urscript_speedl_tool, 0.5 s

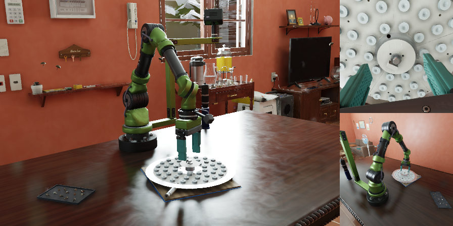R 55 387 1133, 0 100 -1, -56 -1 -83, 82. Camera 1228, -1 21 98, 100 3 0

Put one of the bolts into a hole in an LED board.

speedl(in_tool([-0.073, 0.133, -0.074, 0.00, 0.00, -0.31]), a=5)
rq_move(1)
